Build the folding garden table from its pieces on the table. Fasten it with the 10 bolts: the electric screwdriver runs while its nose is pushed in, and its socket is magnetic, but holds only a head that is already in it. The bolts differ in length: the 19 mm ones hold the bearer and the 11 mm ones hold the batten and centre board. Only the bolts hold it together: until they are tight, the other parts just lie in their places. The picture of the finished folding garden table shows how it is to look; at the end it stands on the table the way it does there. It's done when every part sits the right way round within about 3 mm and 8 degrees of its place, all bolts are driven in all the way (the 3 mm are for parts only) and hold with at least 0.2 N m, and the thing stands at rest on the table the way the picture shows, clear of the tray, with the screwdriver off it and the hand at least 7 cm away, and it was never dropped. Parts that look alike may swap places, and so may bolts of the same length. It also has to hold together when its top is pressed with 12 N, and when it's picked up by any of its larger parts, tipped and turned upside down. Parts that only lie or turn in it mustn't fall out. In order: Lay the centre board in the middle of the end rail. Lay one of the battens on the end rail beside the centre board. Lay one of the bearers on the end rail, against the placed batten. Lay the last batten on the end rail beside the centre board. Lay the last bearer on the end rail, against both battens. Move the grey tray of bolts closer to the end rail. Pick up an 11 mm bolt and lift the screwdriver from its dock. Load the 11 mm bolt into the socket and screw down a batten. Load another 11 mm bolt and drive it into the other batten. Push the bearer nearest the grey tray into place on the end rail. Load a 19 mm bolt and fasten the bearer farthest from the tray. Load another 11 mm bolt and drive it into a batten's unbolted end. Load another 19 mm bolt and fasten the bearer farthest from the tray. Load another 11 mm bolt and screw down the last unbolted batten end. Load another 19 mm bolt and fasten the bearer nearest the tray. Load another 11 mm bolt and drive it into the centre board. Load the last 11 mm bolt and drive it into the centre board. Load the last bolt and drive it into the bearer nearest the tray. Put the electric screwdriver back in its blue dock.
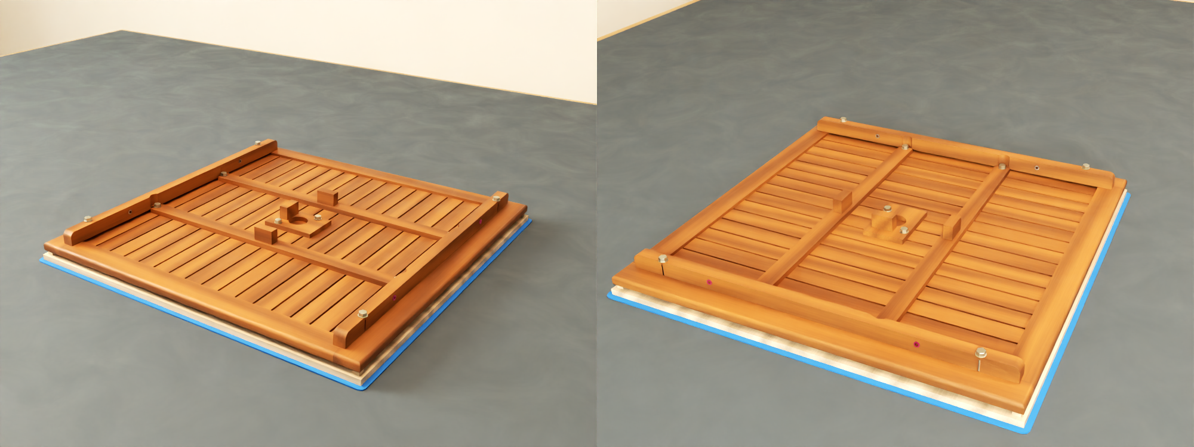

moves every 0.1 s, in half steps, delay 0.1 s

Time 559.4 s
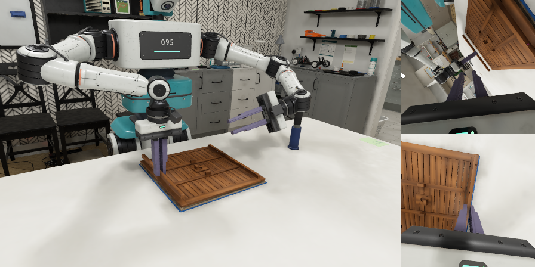C521 R473605440499600499416499446008e399523424 L524567451409524466536587466025e583533549

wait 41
R500502500
R500508500
R500512500
R501516502501502497500
R501516502
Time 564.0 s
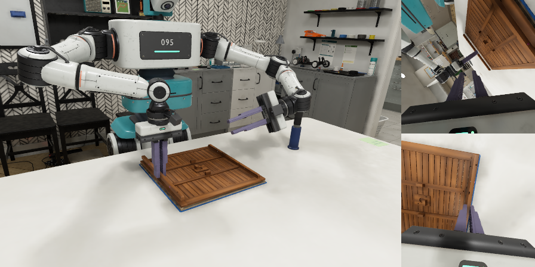C521 R474607440499600499416499446008e399524424 L524567451409524466536587466025e583533549

R500512500
R502506499
R500504500
hold
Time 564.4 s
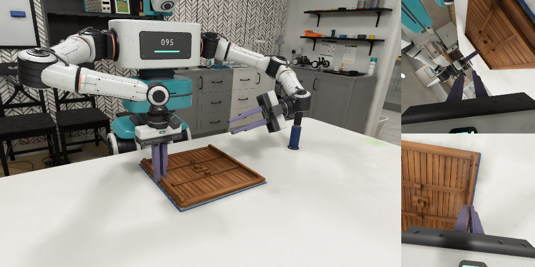C521 R474609440500600500416500446008e399525424 L524567451409524466536587466025e583533549

hold
R500502500
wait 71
R500502500500500500514
R500502500500500500513
hold
hold
hold
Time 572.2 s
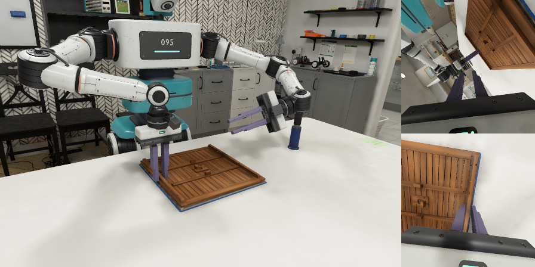C521 R474609440500600500416500446021e399525424 L524567451409524466536587466025e583533549

hold
R500496500
R500486500
R502470499
R500454500e500472496
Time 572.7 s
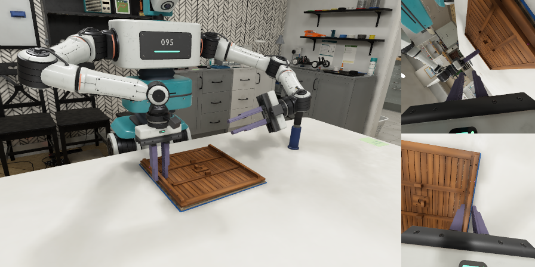C521 R474608440500600499416500446021e399525424 L524567451409524466536587466025e583533549

R498446501 Le502496499
R498452501e497476499
R497466499
R487484493501502502500
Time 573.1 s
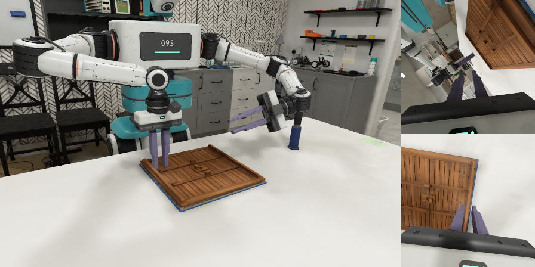C521 R474597440501600499416500446021e398518424 L524566451409524465536587466025e583533549

R478490484500504500500
R459496474500506500500
R441496463500508500500
R427496454501512502500
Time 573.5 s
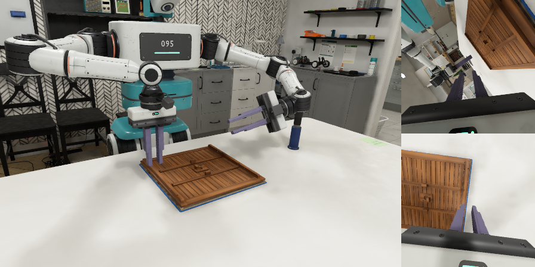C521 R470595437501600499415500448021e392517425 L524567451409524466536587466025e583533550

R418498450501514502500
R416500446500514500500
R416502446500512500500
R414502445499512503500e432492535
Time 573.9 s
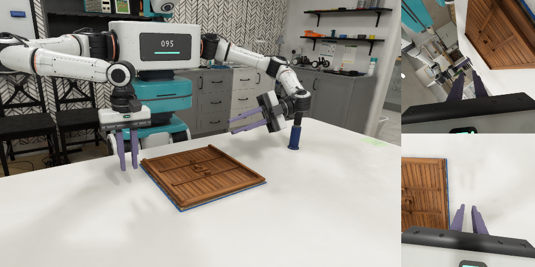C521 R451594425501600500410500457021e374517430 L524567451409524466536587466025e583533550

R412502446499514503540
R413506448500514500540
R414508450500514500540
R414508450499514503540
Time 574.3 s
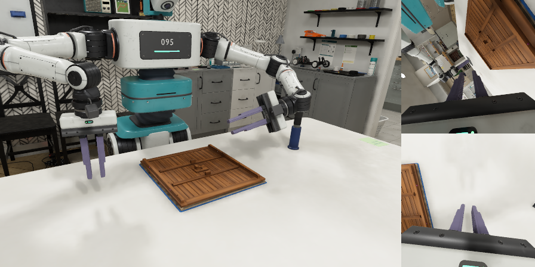C521 R432595413500600500406500467021e359516439 L524567451409524466536587466025e583533549

R412508451499512503540
R411508449500512500540
R411508449500514500540
R413508448498514501540
